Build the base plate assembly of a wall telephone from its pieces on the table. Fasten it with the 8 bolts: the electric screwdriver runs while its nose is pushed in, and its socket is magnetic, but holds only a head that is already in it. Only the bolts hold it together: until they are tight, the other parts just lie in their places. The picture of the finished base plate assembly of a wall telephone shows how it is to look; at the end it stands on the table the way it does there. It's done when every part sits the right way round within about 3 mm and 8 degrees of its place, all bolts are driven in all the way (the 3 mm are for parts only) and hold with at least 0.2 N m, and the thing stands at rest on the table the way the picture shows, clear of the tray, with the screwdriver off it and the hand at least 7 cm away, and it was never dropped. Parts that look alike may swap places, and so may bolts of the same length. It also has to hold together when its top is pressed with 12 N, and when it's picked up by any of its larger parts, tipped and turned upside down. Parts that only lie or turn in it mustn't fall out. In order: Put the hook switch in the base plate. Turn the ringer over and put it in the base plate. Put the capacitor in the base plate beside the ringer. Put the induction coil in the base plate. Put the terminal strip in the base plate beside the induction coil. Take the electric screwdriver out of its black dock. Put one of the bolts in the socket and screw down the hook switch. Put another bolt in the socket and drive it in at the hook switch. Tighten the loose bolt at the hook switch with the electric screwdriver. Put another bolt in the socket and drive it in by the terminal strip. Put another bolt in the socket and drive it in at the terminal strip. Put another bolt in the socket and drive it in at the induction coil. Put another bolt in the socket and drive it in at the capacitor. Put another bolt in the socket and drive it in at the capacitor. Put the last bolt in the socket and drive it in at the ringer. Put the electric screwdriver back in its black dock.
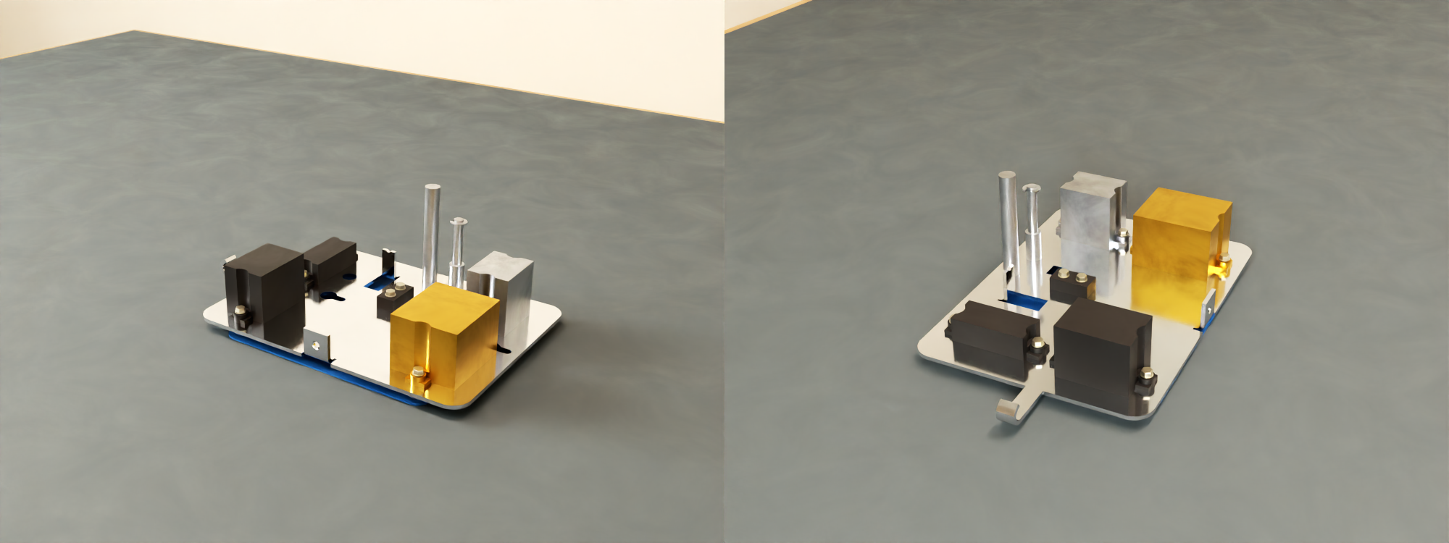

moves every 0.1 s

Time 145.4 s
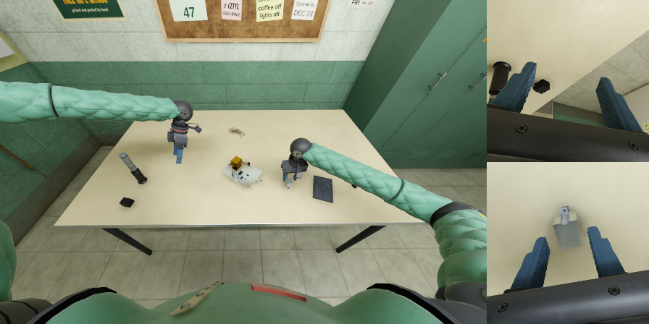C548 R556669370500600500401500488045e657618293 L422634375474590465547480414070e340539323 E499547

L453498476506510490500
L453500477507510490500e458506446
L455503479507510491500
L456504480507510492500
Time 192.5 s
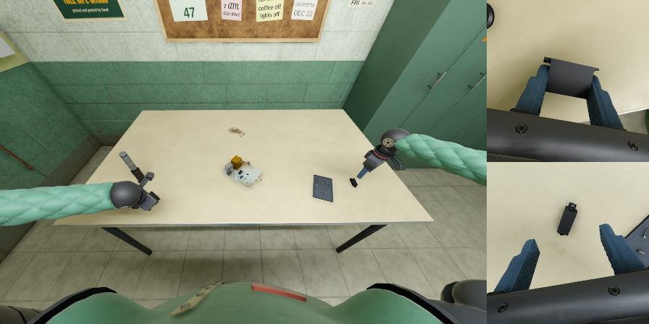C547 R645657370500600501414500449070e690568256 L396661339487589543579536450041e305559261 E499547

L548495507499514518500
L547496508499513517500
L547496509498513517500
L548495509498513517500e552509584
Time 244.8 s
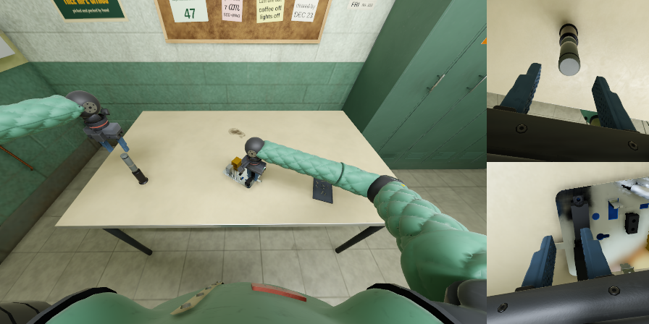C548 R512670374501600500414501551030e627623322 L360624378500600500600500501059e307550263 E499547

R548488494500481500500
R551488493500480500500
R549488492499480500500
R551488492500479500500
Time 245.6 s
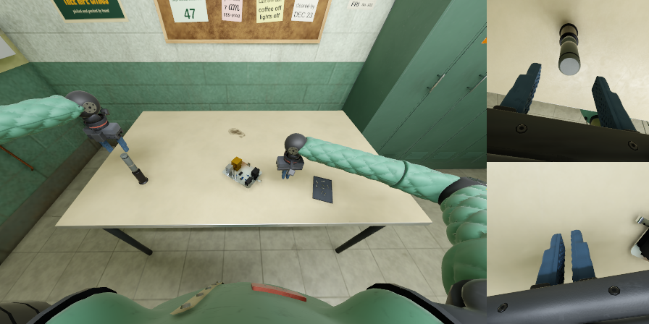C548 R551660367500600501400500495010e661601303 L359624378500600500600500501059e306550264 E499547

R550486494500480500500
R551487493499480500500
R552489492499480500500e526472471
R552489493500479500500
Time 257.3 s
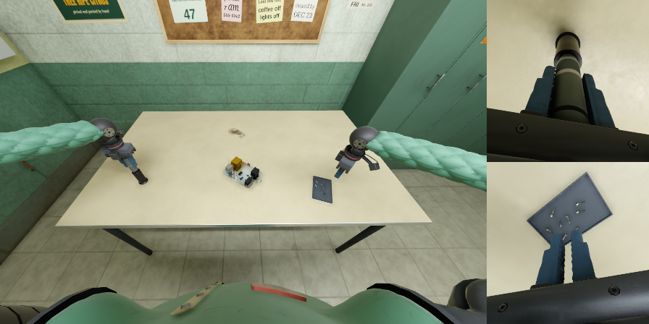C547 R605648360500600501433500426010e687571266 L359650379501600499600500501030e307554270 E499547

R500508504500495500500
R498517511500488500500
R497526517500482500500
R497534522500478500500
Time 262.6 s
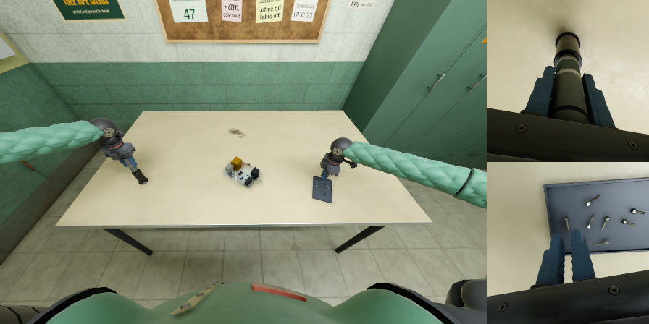C547 R604674377498600501485501401010e679585280 L359650378501600499600499501030e307554269 E499547

R500505499
R500509499500501500500
R500511499
R501510499500501500500
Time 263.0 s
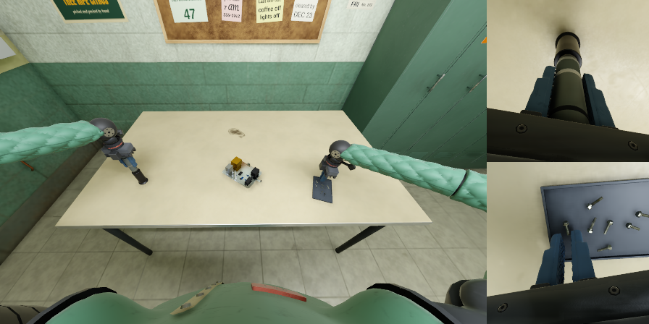C547 R604679377498600501484500401010e678587280 L359650378501600499600499501030e307554269 E499547

R501508499
R500506499e496502507
R500504499
R500502499
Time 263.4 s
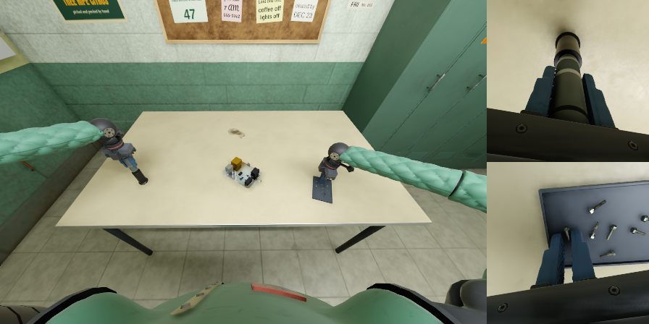C547 R604682377498600501483501401010e678587281 L359650378501600499600499501030e307554269 E499547

hold
R500500499
R500500499500500500497
hold
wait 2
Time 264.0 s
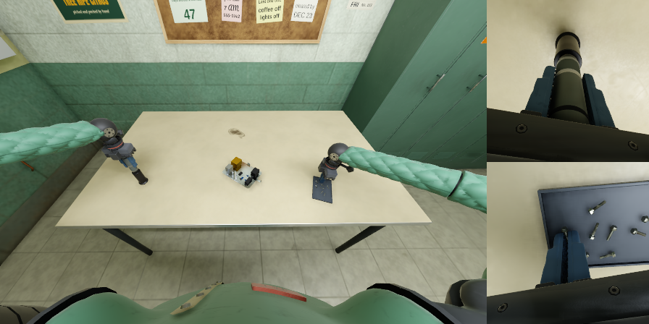C547 R604682377499600501483501401003e678588281 L359650379501600499600499501030e308554270 E499547

R500500499500500500497
hold
hold
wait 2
R501500499500500500509
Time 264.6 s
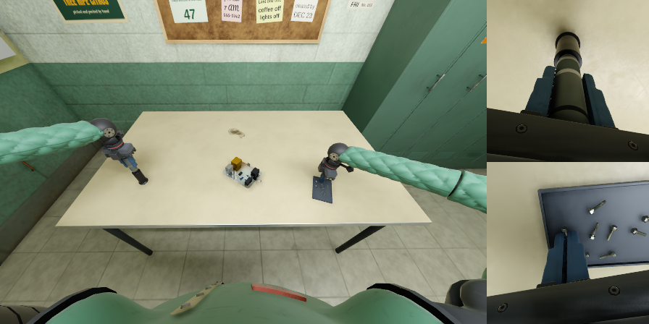C547 R604682377499600501483501401002e678588281 L359650379501600499600499501030e308554270 E499547

hold
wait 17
R501499499
R501498499 L501496499
R501494499500501501500 L501492499
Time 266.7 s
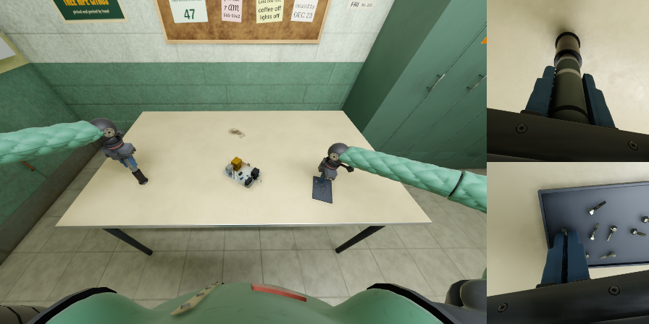C547 R604682377499600501483500401003e678587281 L359650378501600499600499501030e308554270 E499547

R499488500 L501485498
R495484500498505502500 L501476498
R487484502495511505500 L501467498
R479488504491518509500 L501461498
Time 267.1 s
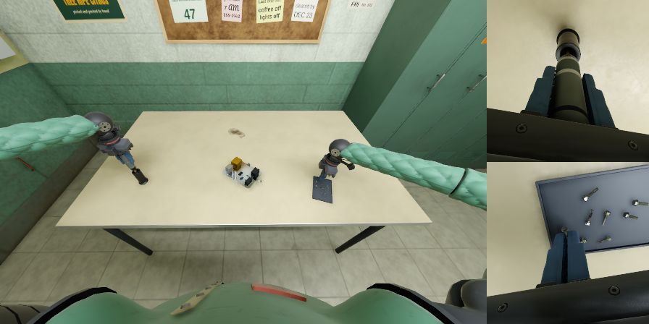C547 R601676377495600498475496403003e678587282 L360642378500600499600500501030e307553267 E499547

R471493508488524511500 L500459499
R466495510484529512500 L503460500
R463496511482530512500 L510465501
R463496512480530511500 L521473503
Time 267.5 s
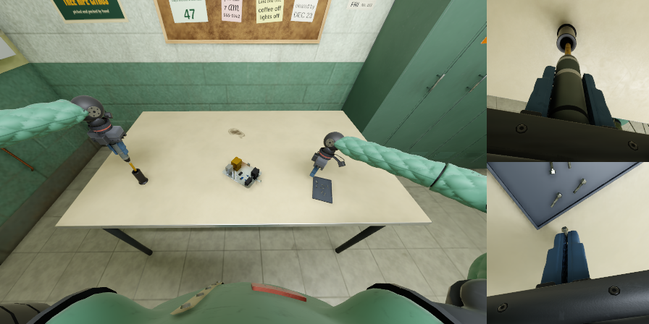C547 R588674382475595482443471423003e672593290 L361627378500600499600500501030e306550265 E499547

R463495511478529509500e476519528 L535482505
R464494510477528508500 L545491507
R463493511475527507500 L551496509e514495540
R463494511474525506500 L552498509
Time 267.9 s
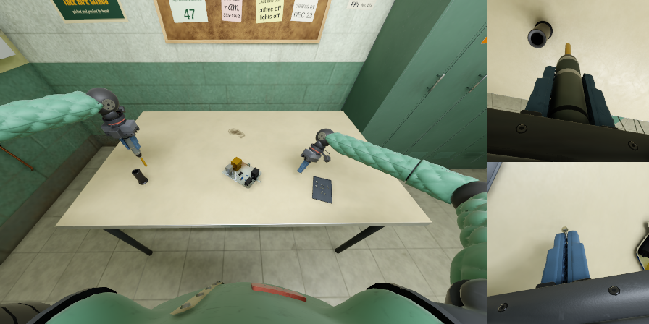C548 R572673387453582466425443467003e663601300 L378623381500600499600500501030e310549276 E499547

R464493513473523504500 L552498508
R463493512470522503500 L554498506e520498543
R464491512469521502500 L554495507
R465491511469519502500 L555495507e524497544
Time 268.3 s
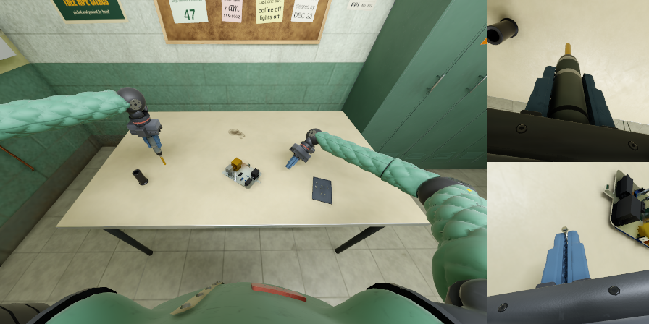C548 R556671393437561453425437519003e651609309 L400624385500600499600500501030e317549291 E499547

R467491511468517501500e468518526 L555497506
R466490512466515500500 L557496506
R467489513466513500500 L555497506
R465494512465511499500 L555501505
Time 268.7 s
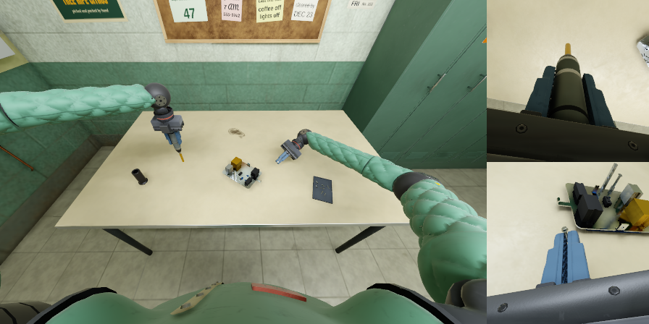C548 R544666397426539445433453557003e639614318 L420622387500600499600500501030e327546307 E499547

R466493512465509499500e457516524 L554499506e535501543
R470495510468506499500 L553497507
R476500507474504499500 L554497507e539501541
R484505504482502499500 L555498508
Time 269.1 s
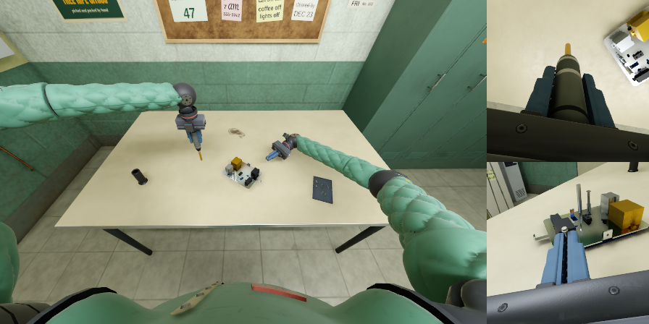C548 R529665403420510441440492580003e625619324 L446622391500600499600500502030e341545323 E499547

R493506502491501499500 L556498508e544503539
R497504500497501500500e482502507 L557498509
L555498508
R500497499500500500500 L553496508
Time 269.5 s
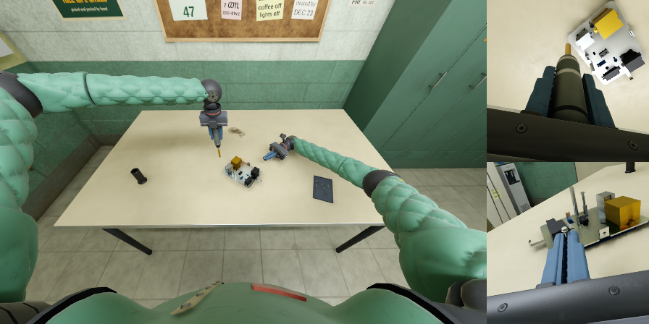C548 R527666403419505442441500581003e622620325 L466621394500600499600500501030e359543338 E499547

L550500505
L550498506
L551499507
L552500508e550506525
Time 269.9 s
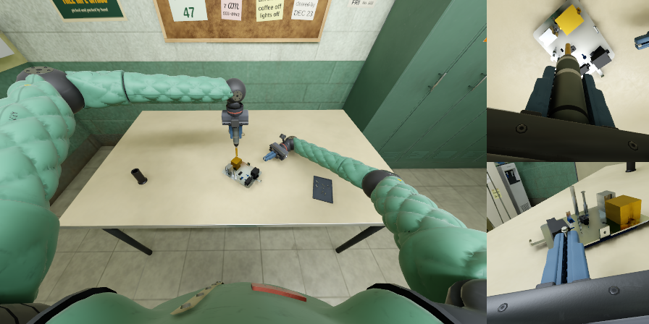C548 R527667403419505441441500581003e622620325 L491622398500600499600500501030e377546349 E499547

Re487502505 L552499509
L553499508e553506521
Re490507505 L552501506
L547497506501500499500e549505514
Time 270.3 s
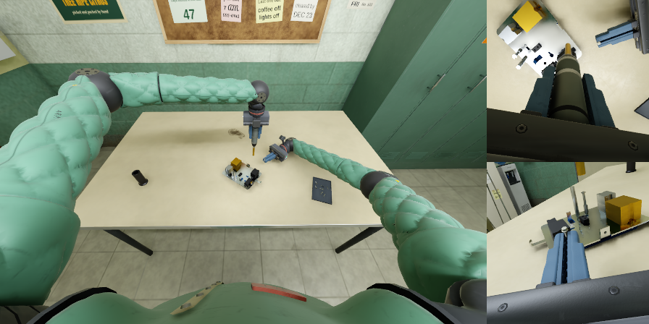C548 R526670403419505441441500581003e620622325 L511625401500600499600500501030e397549357 E499547

Re491507505 L540502503
L530500503
L516501501
L505505499
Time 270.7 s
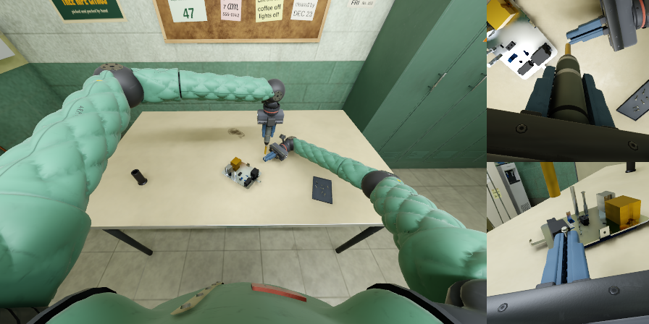C548 R526668403419505441441500581003e620621325 L527625403500600499600500501030e409548360 E499547

L500500500
hold
hold
hold
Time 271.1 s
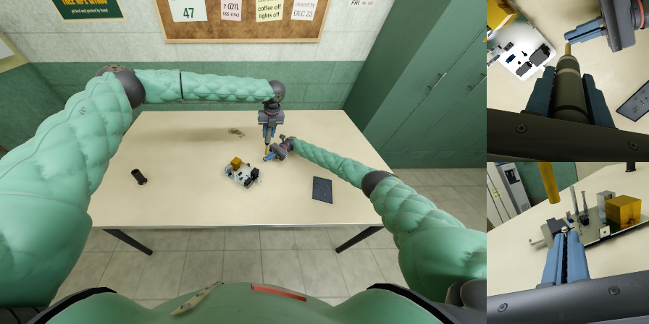C548 R526668403419505441441500581003e621621325 L527626403501600499600499501030e410548360 E499547

hold
hold
hold
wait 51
L499499499
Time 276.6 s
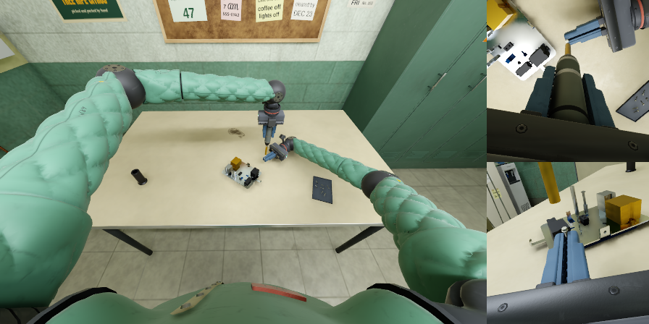C548 R526668403419505441441500581003e621621325 L527626403500600499600500501030e410548360 E499547

L499501499
L499504499
L499507499
L499508499
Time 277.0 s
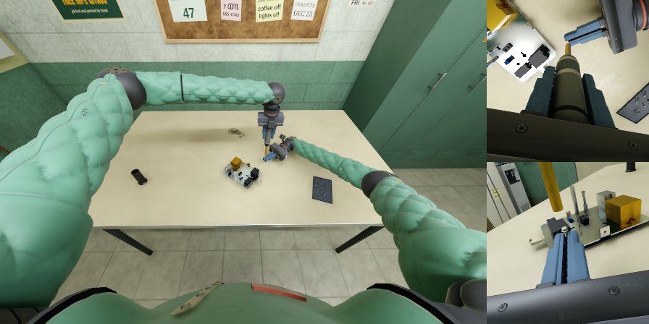C548 R526668403419505441441500581003e621621325 L527628404500600499600500501030e410550360 E499547

L499507499
L498505499
L498504499
L498502499
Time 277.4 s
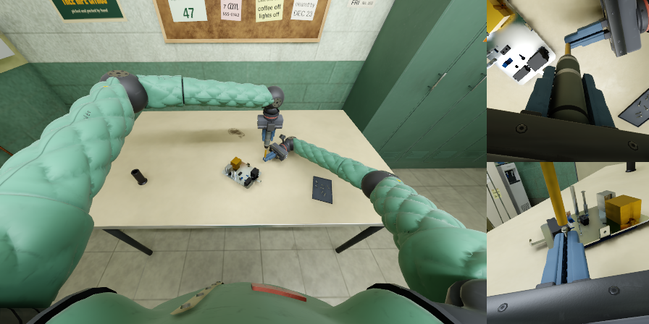C548 R526668403419505441441500581003e621621325 L527631404500600499600500501030e410552360 E499547

L499501499
L499501498
L499501498
L499501498
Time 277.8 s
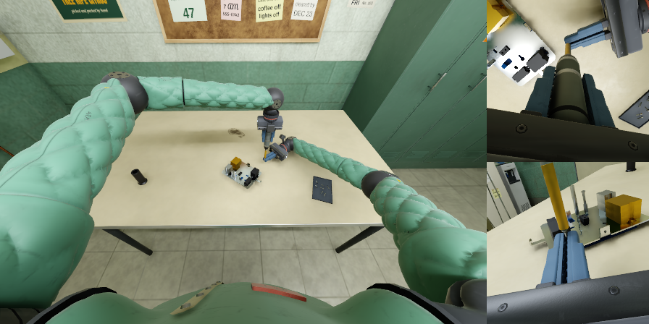C548 R526668403419505441441500581003e621621325 L527633404500600499600500501030e410552360 E499547

L499501498
L499502498
R499496499500500501509 L500502499
R499497499 L500503499
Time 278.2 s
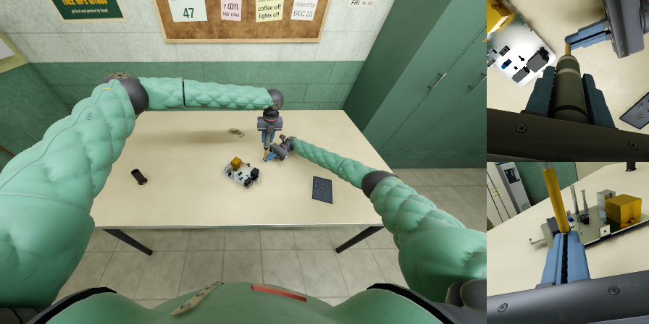C548 R526668403419505441441500581003e621621325 L527634403500600499600500501030e410553360 E499547

L500503499
L499503499
hold
hold
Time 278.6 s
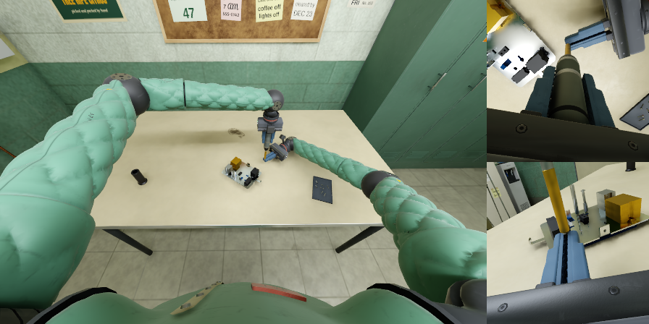C548 R526668403419506441441499581003e621621325 L527635403500600499600500501030e410554360 E499547

hold
R499496499
hold
hold
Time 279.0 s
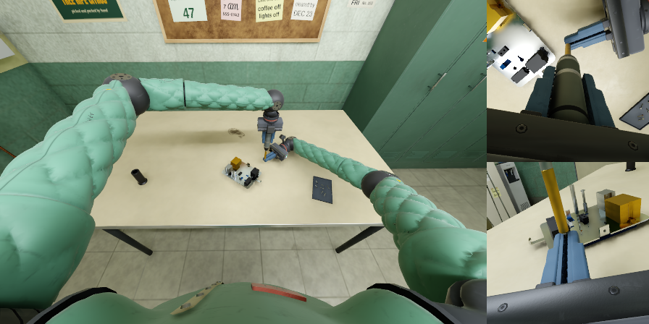C548 R526668403419506441441500581003e621621325 L527635403500600499600500501030e410554360 E499547

L498500499
L499499499
L499498499
hold
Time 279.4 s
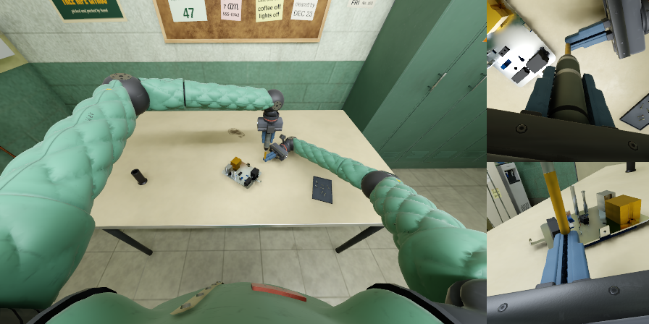C548 R526668403419505441441499581003e621621325 L527634403500600499600500501030e410553360 E499547

L499498499
hold
hold
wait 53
R499498499500500500515
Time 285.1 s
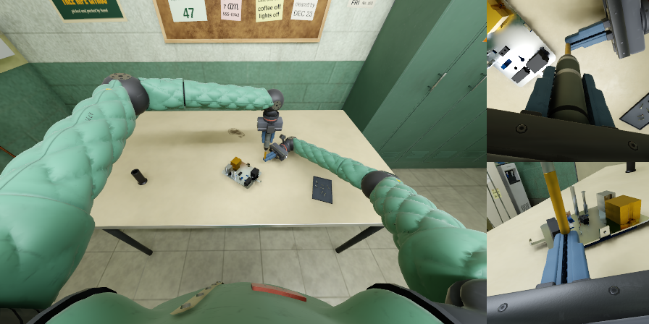C548 R526668403419505441441499581003e621621325 L527634404500600499600500501030e410553360 E499547

R499498499500500500509
hold
R499498498500500500497
hold
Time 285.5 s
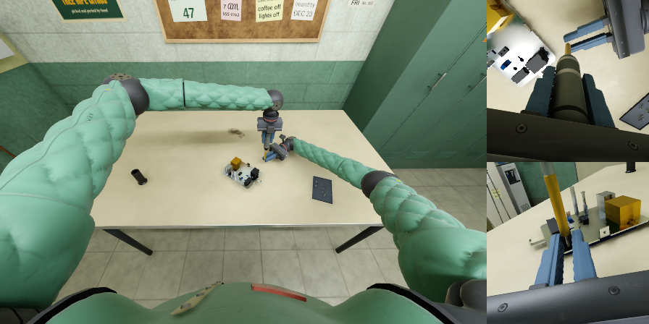C548 R526668403419505441441499581013e620621325 L527635404500600499600500501030e410554360 E499547

R501498500 L499496499
R503498502500500499497 L499494499
R507497505 L498490499
R512496506501500500500 L497486498
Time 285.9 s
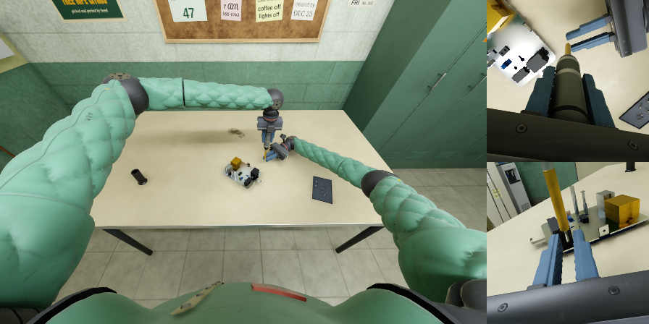C548 R527668404419505441441500581014e620621325 L527634404500600499600500501030e410553360 E499547

R516494504504500500500 L491486495
R518491499509499500497 L484489490
R522493491518498499500 L473497486
R527498484526496498500e527486491 L465505482e471505493
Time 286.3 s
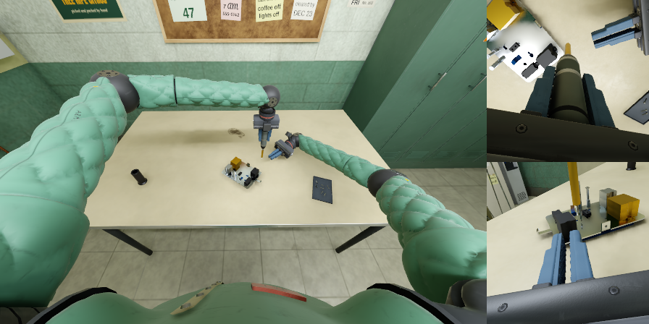C548 R536665404420514442440489579007e626618323 L520630400500600500600500501030e402551358 E499547

R530502480531494498500 L460510478
R533504479534492498500 L457510476
R534506479535489498500 L457510477e464507487
R533505479534487497500e529483481 L459511480
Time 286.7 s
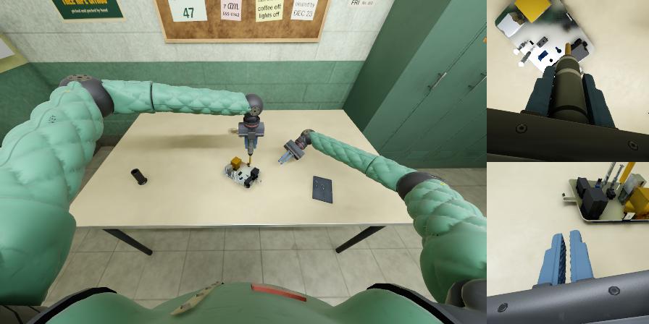C548 R549667396427543447432457559007e644610314 L504634392501600500600499501030e386552353 E499547

R533504478533485496500 L466511484
R533504477532484495500 L473511487
R532505477530482495500 L483508491
R533504478529480494500 L491503495
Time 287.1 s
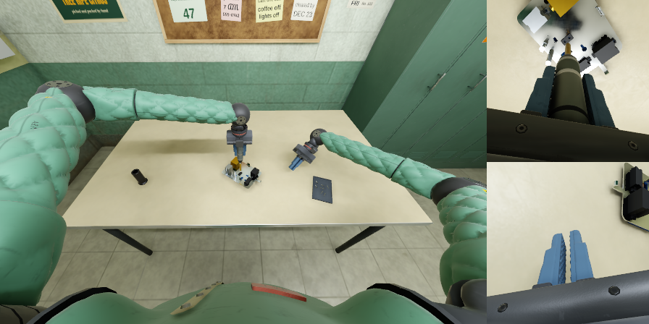C548 R563670387442570458419443517007e658603303 L492640387501600499600499501030e375554349 E499547

R534503478527478493500e523481480 L496500498
R535503478526477491500
R537503478525476490500
R536503479523475489500
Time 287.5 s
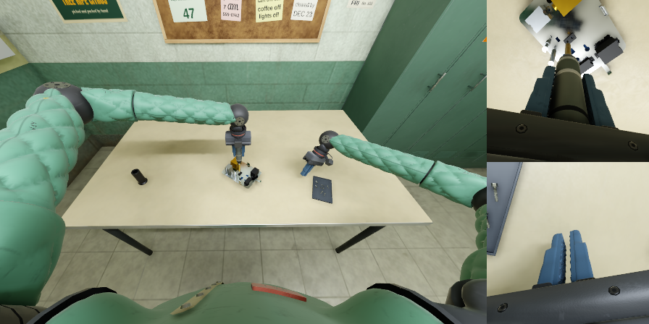C548 R578672378463589474416456468007e669593291 L491640386500600499600500501030e374555348 E499547

R534502480521474488500
R533500481520473487500
R530499481517474486500
R528499482514476486500
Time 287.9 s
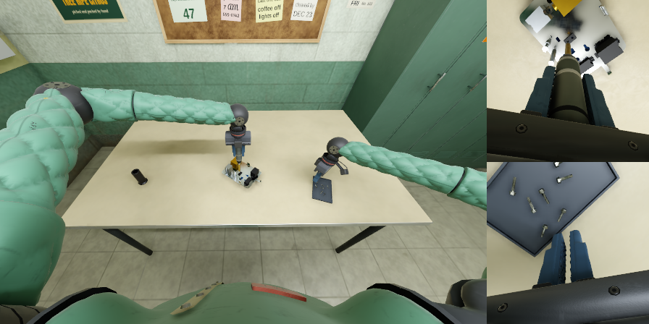C548 R592673370487599492431486429007e677586280 L491640387500600499600500501030e374555348 E499547

R520499487510483490500
R514499491506489493500
R506499495503494496500
hold
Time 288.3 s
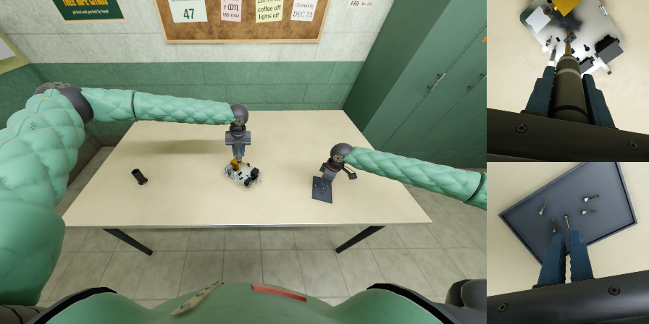C548 R599673367498600501444500417007e680582275 L491640387500600499600500501030e374555349 E499547

R500499499500500500500
hold
hold
hold
hold
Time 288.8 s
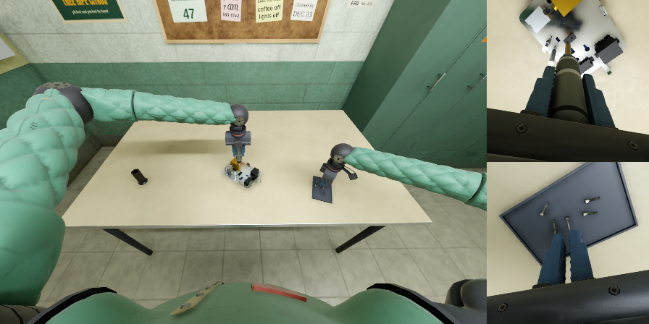C548 R599674366499600501445500417007e680582275 L491640387500600499600500501030e374555349 E499547

hold
hold
hold
R499498499
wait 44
L499499499
L499500499
L499502498
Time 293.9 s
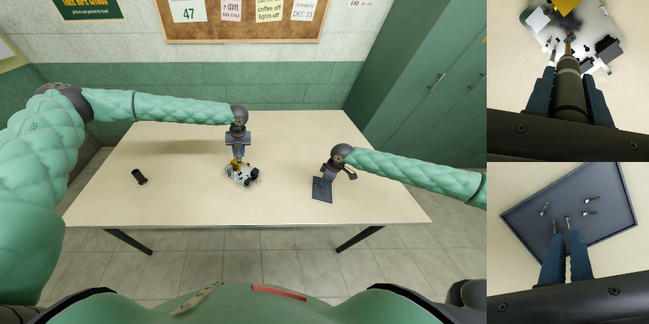C548 R599674366499600501444500417007e680582275 L491641387500600499600500501030e374555349 E499547

L499502498
L498503498
L498502498
L499502498
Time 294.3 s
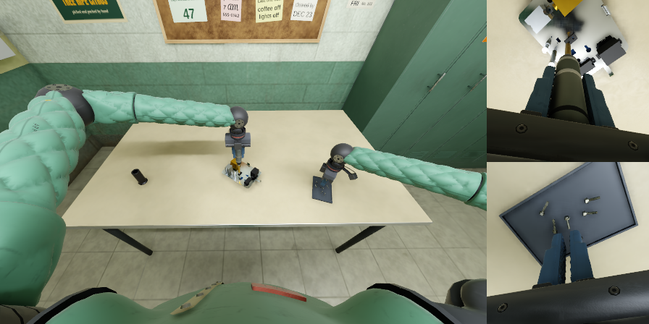C548 R599674366499600501444500417007e680582275 L491643386500600499600500501030e374556348 E499547

L500501499
L500501499
L499501499
hold
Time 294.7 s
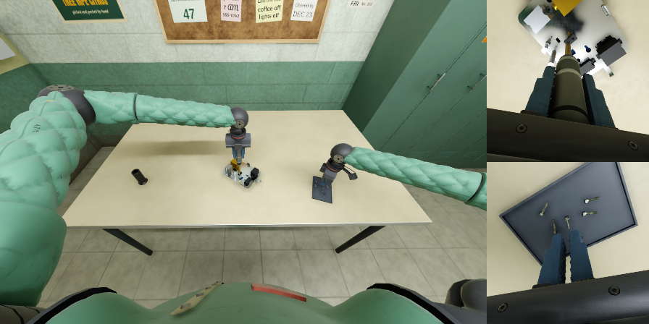C548 R599674366499600501444500417007e680582275 L491643387500600499600500501030e374556349 E499547

L498502499
L499498499
hold
hold
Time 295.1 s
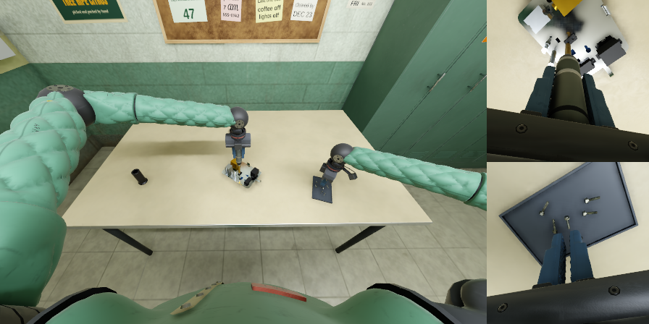C548 R599674366499600501444500417007e680583275 L491643387500600499600500501030e374557349 E499547

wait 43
L499498499
L499497499
L499496500
hold
